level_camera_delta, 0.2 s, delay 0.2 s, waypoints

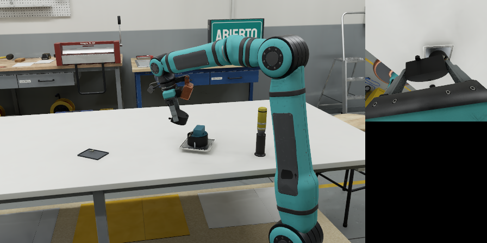R -34 435 1399, 24 97 0, 9 -2 100, 93. Camera 607, -1 32 95, 100 2 0

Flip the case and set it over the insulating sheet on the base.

R568524538491519466490
